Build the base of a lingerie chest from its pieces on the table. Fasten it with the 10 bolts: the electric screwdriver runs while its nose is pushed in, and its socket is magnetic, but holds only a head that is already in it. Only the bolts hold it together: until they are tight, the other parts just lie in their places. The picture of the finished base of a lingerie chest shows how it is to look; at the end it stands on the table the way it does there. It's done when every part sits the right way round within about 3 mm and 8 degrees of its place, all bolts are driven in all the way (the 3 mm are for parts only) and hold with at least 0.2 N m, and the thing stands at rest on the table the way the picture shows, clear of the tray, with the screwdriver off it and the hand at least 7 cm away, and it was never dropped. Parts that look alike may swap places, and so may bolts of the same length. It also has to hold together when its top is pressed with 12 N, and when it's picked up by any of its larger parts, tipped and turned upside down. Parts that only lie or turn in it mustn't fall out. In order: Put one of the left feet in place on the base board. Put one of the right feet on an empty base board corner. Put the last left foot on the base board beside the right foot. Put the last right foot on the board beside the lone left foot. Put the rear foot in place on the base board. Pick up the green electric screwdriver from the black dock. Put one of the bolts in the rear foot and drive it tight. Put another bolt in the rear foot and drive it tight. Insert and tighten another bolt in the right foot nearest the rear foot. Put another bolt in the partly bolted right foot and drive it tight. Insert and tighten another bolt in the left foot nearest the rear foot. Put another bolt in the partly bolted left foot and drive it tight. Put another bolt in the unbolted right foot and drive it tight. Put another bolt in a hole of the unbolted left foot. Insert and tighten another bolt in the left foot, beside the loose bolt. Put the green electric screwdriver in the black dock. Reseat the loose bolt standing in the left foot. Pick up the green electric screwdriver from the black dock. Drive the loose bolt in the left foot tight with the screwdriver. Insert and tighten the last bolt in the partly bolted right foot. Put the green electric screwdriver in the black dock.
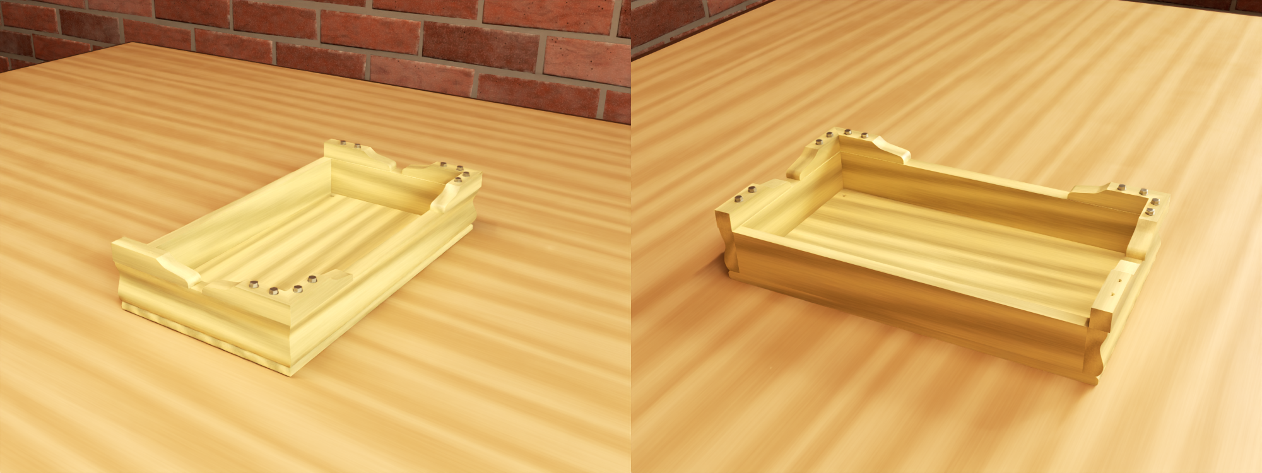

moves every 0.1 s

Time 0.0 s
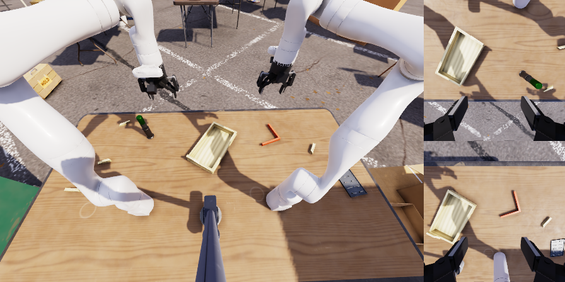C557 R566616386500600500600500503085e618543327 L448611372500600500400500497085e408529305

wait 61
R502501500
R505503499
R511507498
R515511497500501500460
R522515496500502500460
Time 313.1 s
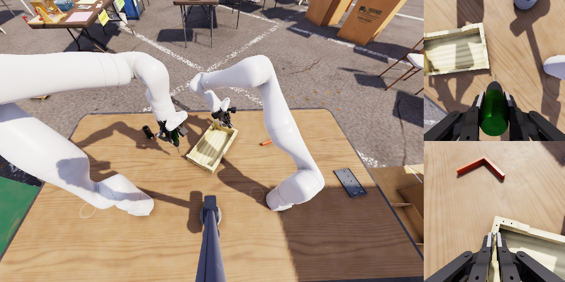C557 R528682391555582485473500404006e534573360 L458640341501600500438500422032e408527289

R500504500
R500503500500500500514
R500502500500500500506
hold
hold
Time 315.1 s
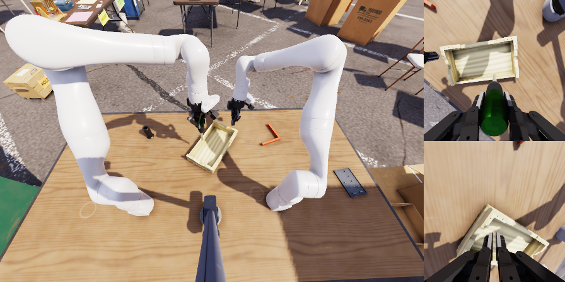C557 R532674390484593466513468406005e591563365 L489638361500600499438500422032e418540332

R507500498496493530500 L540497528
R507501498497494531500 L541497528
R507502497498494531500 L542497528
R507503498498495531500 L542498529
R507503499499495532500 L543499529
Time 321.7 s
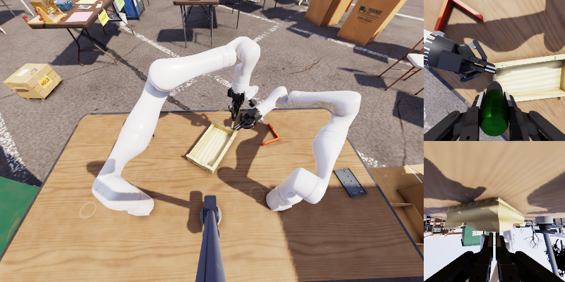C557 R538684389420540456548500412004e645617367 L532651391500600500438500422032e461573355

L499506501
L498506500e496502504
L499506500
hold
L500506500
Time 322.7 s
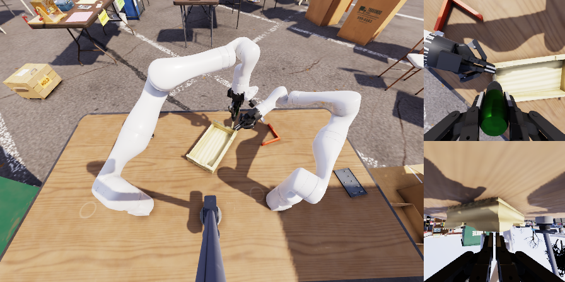C557 R538684389420540456548500412004e645617367 L532652390501600500438500422032e461573356

hold
hold
L500506500
hold
L500507500
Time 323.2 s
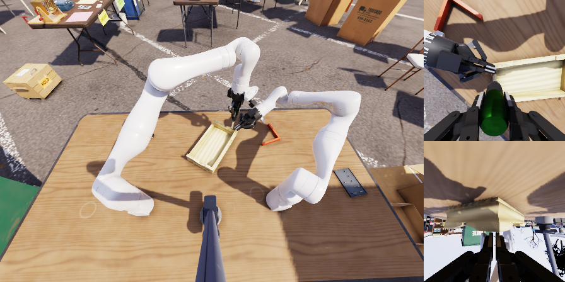C557 R538684389420540456548500412004e645617367 L532652390501600500438500422032e461573356

hold
hold
hold
hold
L499506500
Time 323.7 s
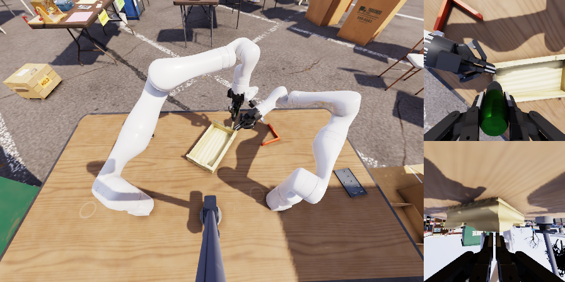C557 R538684389420540456548500412004e645617367 L532652390501600500438500422032e461573356

hold
hold
L500506500
hold
L500507500
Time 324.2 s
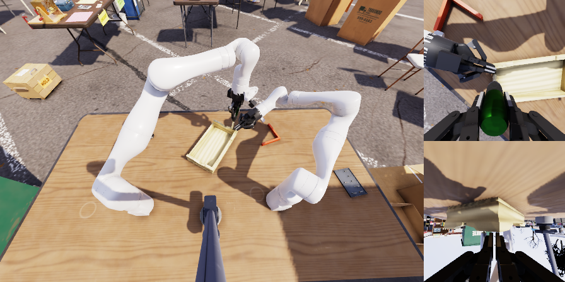C557 R538684389420540456548500412004e645617367 L532652390501600500438500422032e461573356

hold
hold
hold
hold
hold
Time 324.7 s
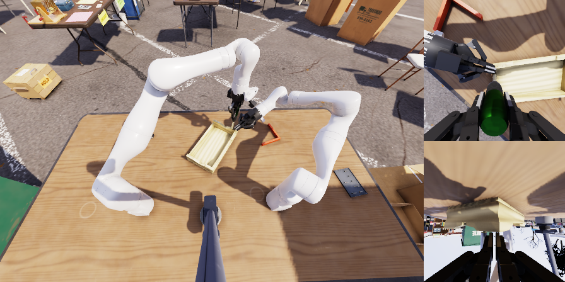C557 R538684389420540456548500412004e645617367 L532653390501600500438500422032e461573356

hold
hold
hold
L500506500
hold
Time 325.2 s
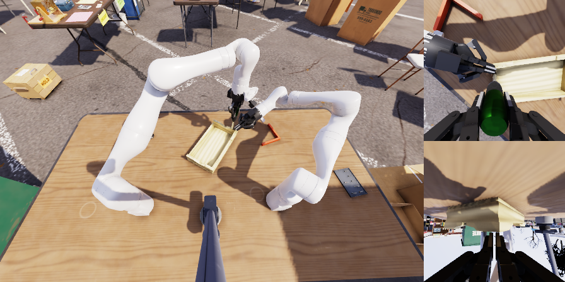C557 R538684389420540456548500412004e645617367 L532653390501600500438500422032e461573356

L500507500
hold
hold
hold
hold
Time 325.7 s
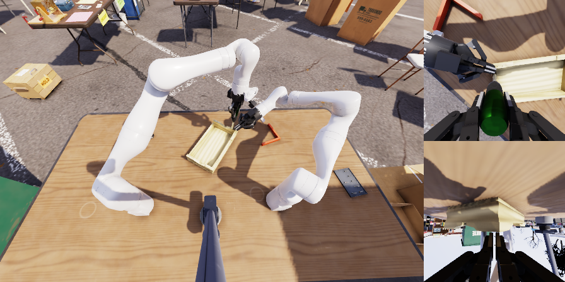C557 R538684389420540456548500412004e645617367 L532653390501600500438500422032e461573356

hold
hold
hold
L500506500
hold
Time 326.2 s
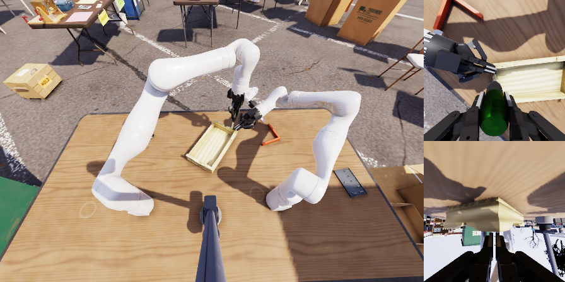C557 R538684389420540456548500412004e645617367 L532653390501600500438500421032e461573356

hold
L500507501
hold
hold
L500506500
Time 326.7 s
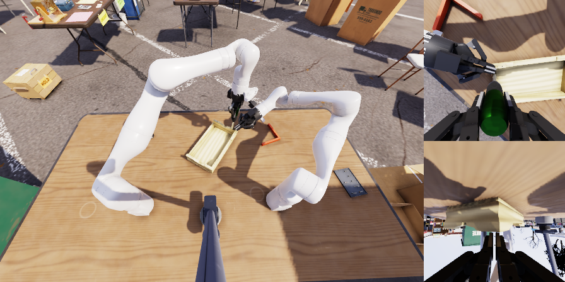C557 R538684389420540456548501412004e645617367 L532653391501600500438500422032e461574356

hold
hold
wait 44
L499505500
L500502500
L500499501
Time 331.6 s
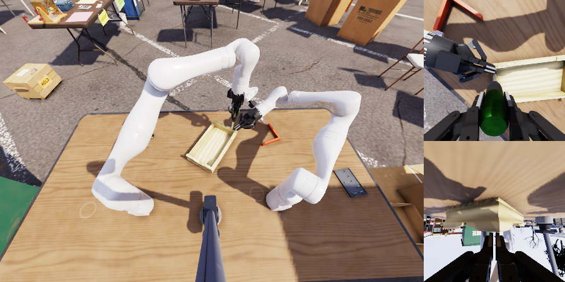C557 R538684389420540456548501412004e645617367 L532652391501600500438500422032e461573356

L500497501
L500495500
L500491500
R500502499 L500487500
R500499500 L500486500
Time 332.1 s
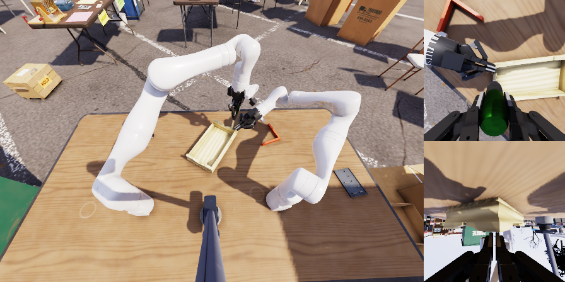C557 R538684389420540456548500412004e645617367 L532649391501600500438501422032e461573355

R501496500 L499490499
R502492501 L498486500
R504489501 L493479500
R507485501 L483478500500502500500
R514483498500500500507 L470482501500505500500
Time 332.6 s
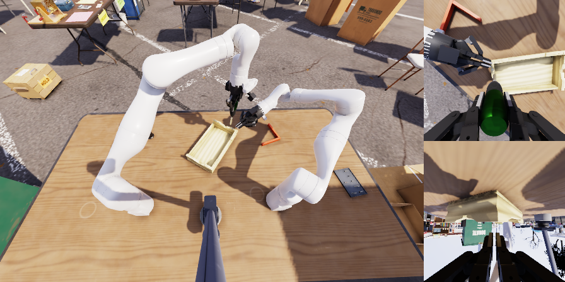C557 R540679389420541456548500412005e646614366 L527641390501600500436500423032e459569353

R524484494 L459487501500509500500
R534489487500500499500 L454491499500512500500
R543493480500501498500 L452495499499513500500e452480500
R547497476501502497500 L451498500499513500500
R549501474501502497500 L451500501499513501500
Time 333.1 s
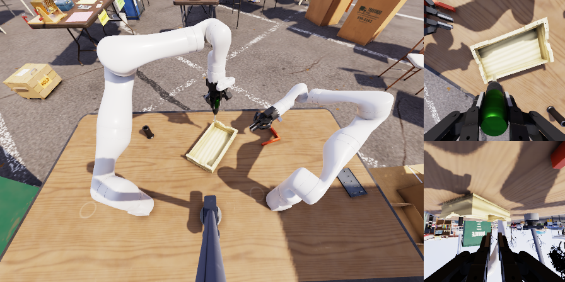C557 R561674380420544459546500411012e657606353 L502638391501600500421501439032e435557353

R548502474501502496500 L453500500500513501500
R548504474501502496500 L454500500500513501500
R548503474501502496500e522490459 L453500501499513500500e459492494
R549504473500503496500 L453500501499513500500
R549503474501503496500 L451501500499513500500
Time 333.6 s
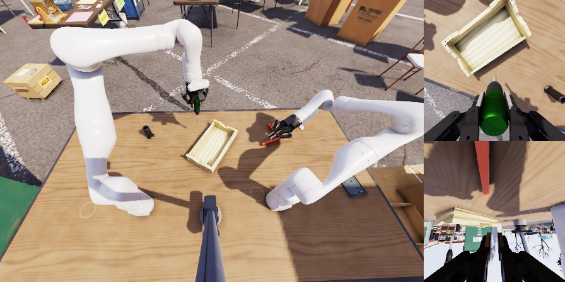C557 R586676366422550464541498409012e669600331 L477639391501600500408501460032e413551349

R548504473501502496500 L452501500500513500500
R548504473501502496500 L452501501500513501500
R549504473501502496500 L453499500500513501500
R549505473501503496500 L455500499499512501500e467499490
R548505474501503496500 L459500500499510500500
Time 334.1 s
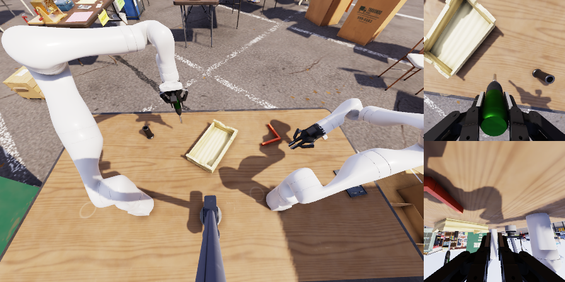C557 R609678353423556469537498407012e675595309 L455639391500600500402500481032e394548342

R548504474501503496500 L467500500499507500500
R548504474501502496500 L474500500500504500500
R549505473501502497500 L481499500500503501500
R548505473501503497500 L487499500
R548506473501503496500 L492500500
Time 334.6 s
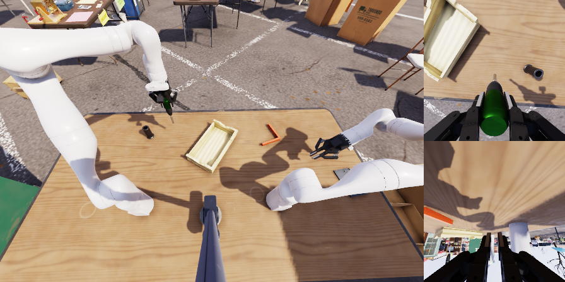C557 R637680337425562475530499405012e677594292 L442639391500600499401500489032e385548338

R547505474501503496500 L495500500
R547505474501503497500 L498499500
R547505473501503497500
R548505474501503497500
R548505475501503496500
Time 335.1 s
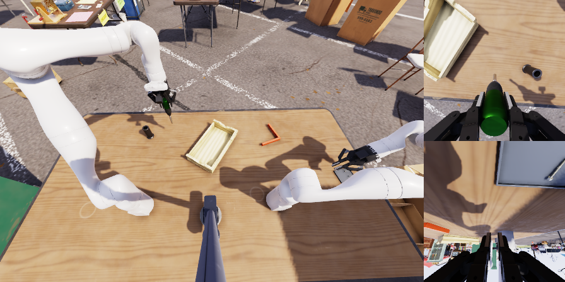C557 R663683323428566482524499403012e678596280 L441640391500600499401500489032e385548337

R548505475501503496500
R548506475501502497500
R547507475500502497500
R541507478500502498500
R535507482500501498500
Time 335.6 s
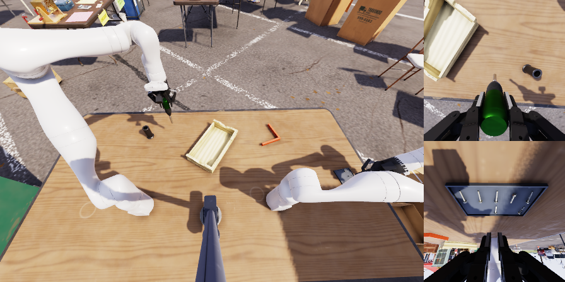C557 R686685309430570487519500402012e681604277 L441640391500600500401500489032e385548337

R528509485
R522510490500500499500
R516511492
R511510496
R505510499
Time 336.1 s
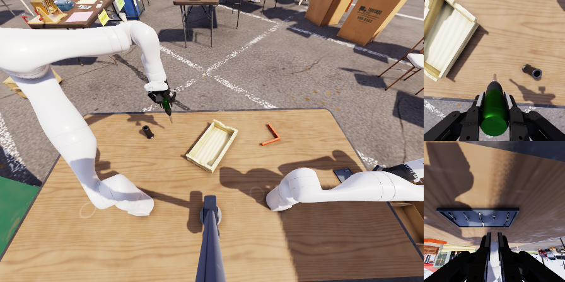C557 R695690304430571487518500402012e683612281 L441640391500600499401500489032e385548338

R502509501
R500508501
R500505501
R500503500
R500502500
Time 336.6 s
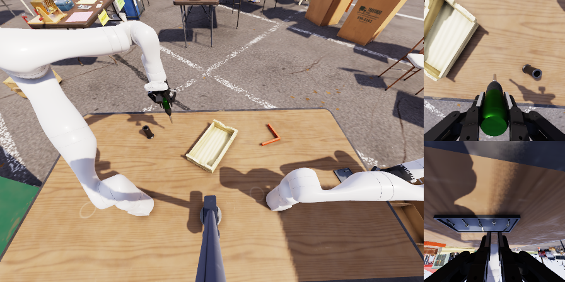C557 R696693304431571487519500402012e683615281 L441640391500600499401500489032e385548338

R500501500
hold
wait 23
R500501500
R499503500
R499505500
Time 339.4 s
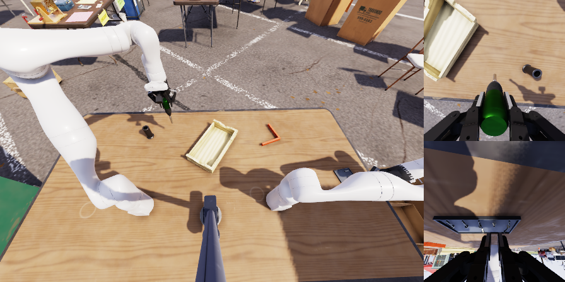C557 R695694304431571487519500402012e683615281 L441640391500600499401500489032e385548338

R499507500
R499507499500501500500
R499508500
R499507499
R500505500
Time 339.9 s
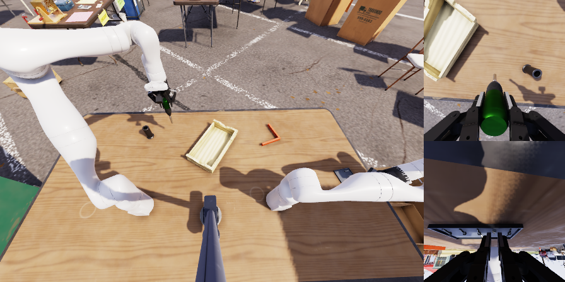C557 R695697304430571487518500402012e684617281 L441640391500600499401500489032e385548338

R500502500
R500502500
hold
R500501500
R500501500500501500488
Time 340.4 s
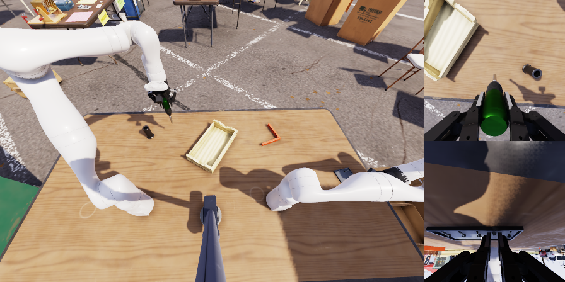C557 R695698304431571487518500402012e684617281 L441640391500600499401500489032e385548338

hold
hold
hold
hold
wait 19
R499500500
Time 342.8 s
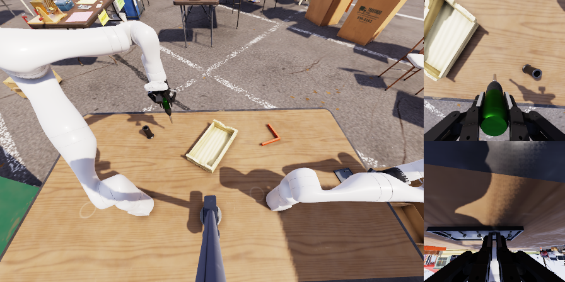C557 R695698304430571488517500401006e684618281 L441640391500600499401500489032e385548338

R498497499
R496492499
R494485500
R489482503
R480480508501499499500
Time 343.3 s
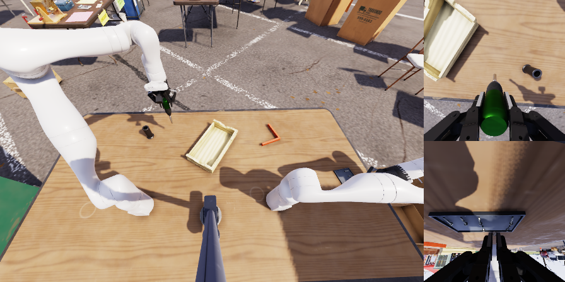C557 R691692305431571488517500402006e682611278 L441640391500600499401500489032e385548338

R473480515502499498500
R469482521504499496500
R466485524505499495500
R464487526506499493500
R463489529508498491500
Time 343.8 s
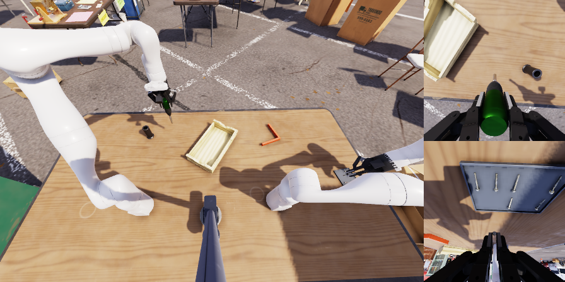C557 R673684316438578491521505402006e676592271 L441640391500600499401500489032e385548338

R462491530509498490500
R461492531509497489500
R462492532509497488500
R462492532509497488500
R462491532509497489500e479470498
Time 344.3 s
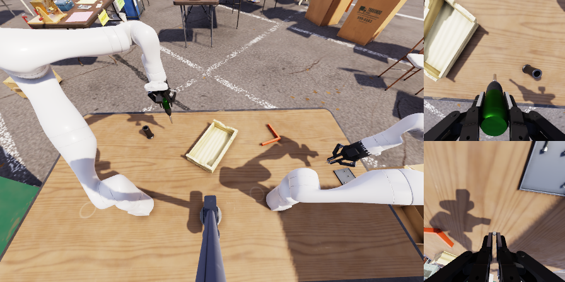C557 R653681333456590500528514405006e665573268 L441640391500600499401500489032e385548338

R462490531509497489500
R462490531509497489500
R461490531508496488500
R460491531508496488500
R460492530508496488500
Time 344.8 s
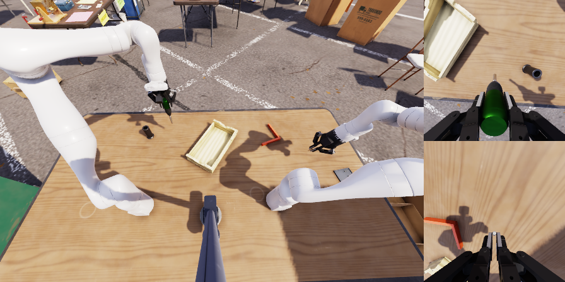C557 R633676349476596510538519409006e652556275 L441640391500600499401500489032e385548338

R458493528508496488500
R457494527507496488500
R455495526507496488500
R455495524507496488500
R460495519507496489500
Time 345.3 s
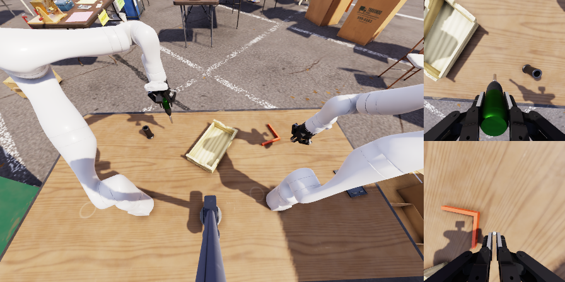C557 R610674362496598520548519415006e629539292 L441639391500600499401500489032e385548338

R466496515505496491500
R470497513504497493500
R472497511504498493500
R475498509503498493500
R476498507503498494500
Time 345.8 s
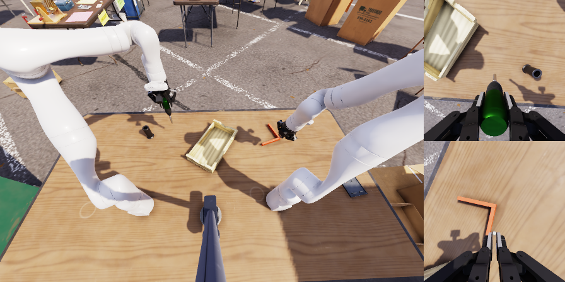C557 R597673367507596526554518418006e606532304 L441640391500600499401500489032e385548338

R477498508503498494500
R477498507502498494500
R478498506502498494500
R478498507503498494500
R478499507502498494500
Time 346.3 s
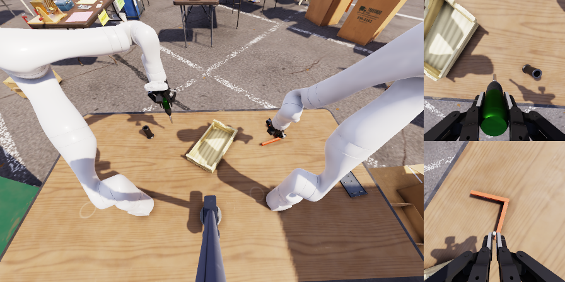C557 R584672371517594531559515421006e594531311 L441639391500600499401500489032e385548338

R476499507502498493500
R471499508503498492500
R466499510503497491500
R462499512503497490500
R459499512504497488500
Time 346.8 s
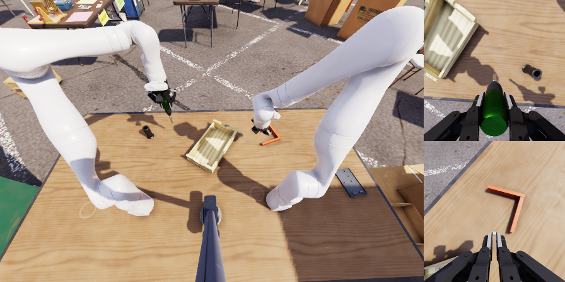C557 R567672376530588536565509424006e584534325 L441639391500600499401500489032e385548338

R455499513504497487500
R452500513504497487500
R453501513503497488500
R456503512503498490500
R462504510502499493500
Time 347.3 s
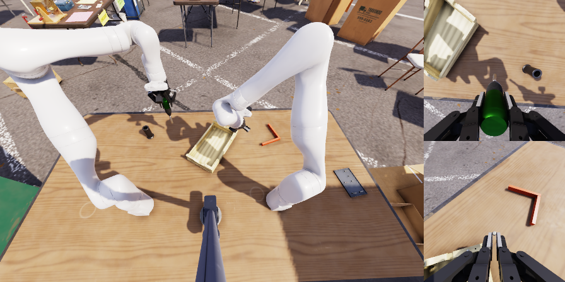C557 R543672383545579543569500427006e559546344 L441640391500600499401500489032e385548338

R468506509501499496500e471521517
R475508508501499498500
R482510506
R489511504
R495511502
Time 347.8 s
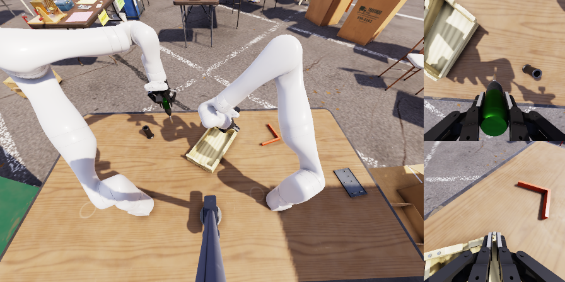C557 R533676386547577544569499428006e547555350 L441640391500600499401500489032e385548338

R497509500
R499506500
R500504500
R501503500
R501502500
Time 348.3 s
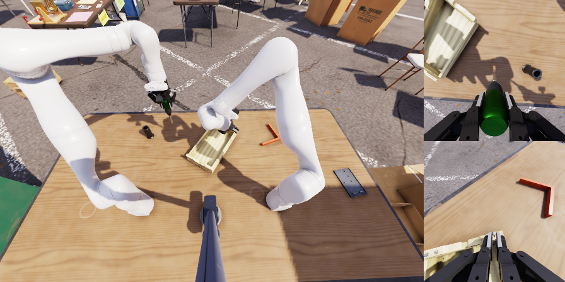C557 R533679386547577544569499428006e545557352 L441640391500600499401500489032e385548338

hold
R500501500
hold
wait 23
R500501500
R499502500
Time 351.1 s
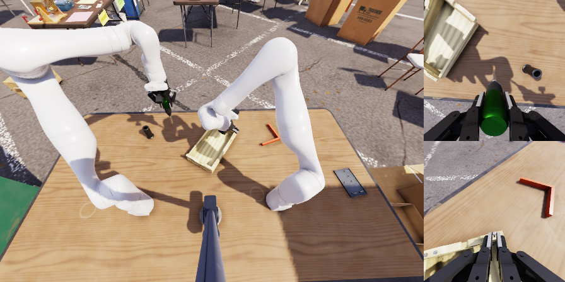C557 R533680386547577544569499428006e545557352 L441640391500600499401500489032e385548338

R499502499
R499502499
hold
hold
R500501500
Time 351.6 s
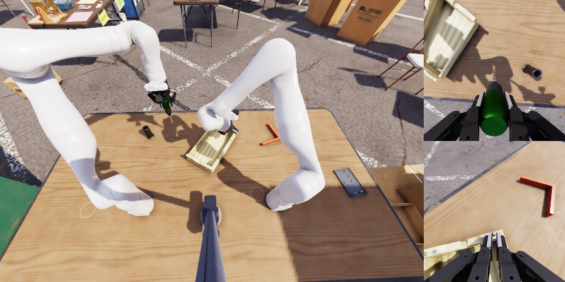C557 R532680386547577544569499428006e545558352 L441640391500600499401500489032e385548338

R500502500
hold
R500501500
R500501500
R500502500
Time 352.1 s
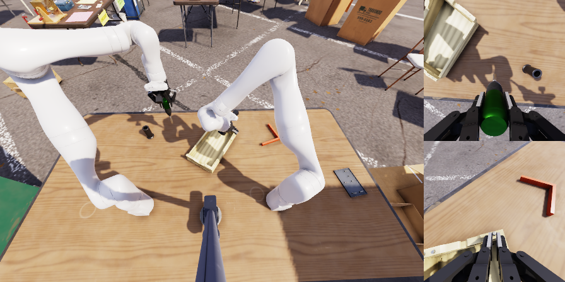C557 R532681386547577544569499428006e544558353 L441640391500600499401500489032e385548338

hold
R500501500
R500501500
R500501500
R500501500
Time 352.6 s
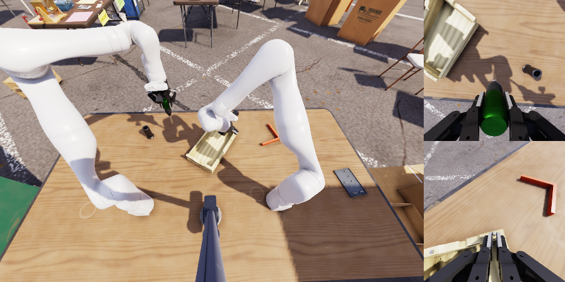C557 R532682386547577544569499428006e544559353 L441640391500600499401500489032e385548338

hold
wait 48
R500501500
R500502500
R500502500
R500502500500500500515
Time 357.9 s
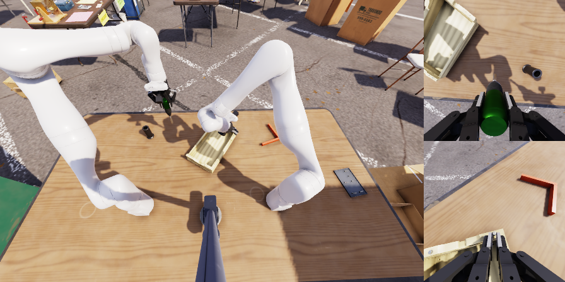C557 R532683386547577544569499428006e544559353 L441640391500600499401500489032e385548338

R500501500500500500506
hold
hold
hold
R499497499 L503499500
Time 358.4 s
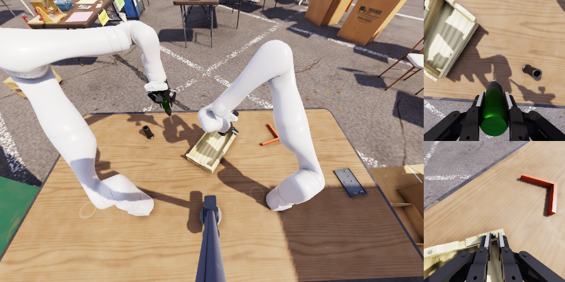C557 R532683386547577544569499428012e543559353 L441640391500600499401500489032e385548338

R499494498 L506499499
R499488497 L513499499
R500482495 L520500499
R509479493501502501500 L529499498
R521479490502504503500 L536499497
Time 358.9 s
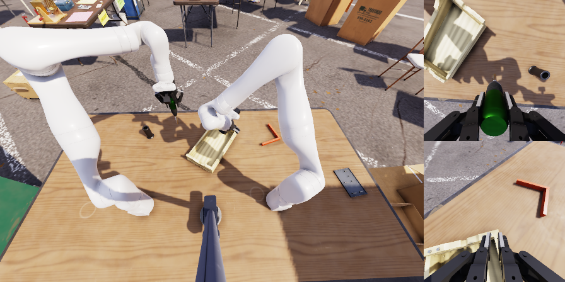C557 R533676384546577544569500428012e547554349 L449640390500600499401500489032e390548341

R533482488503509506500 L546498496
R538484488505513510500 L553499496
R540489489506517512500 L557499495
R537491490507520513500 L557499495
R535492490508521514500 L558499495
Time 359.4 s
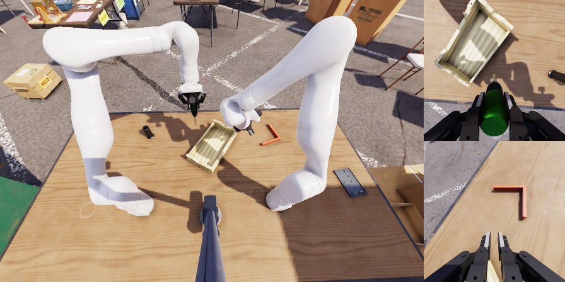C557 R554668377543581540543521412012e563541336 L480639388499600499401499489032e409551349

R536493491508521514500e532482472 L558500494e543513515
R536494491507522514500 L558500495
R535494491506522513500 L557501496
R535494491506522513500 L557501497
R536494492506522513500 L556501496
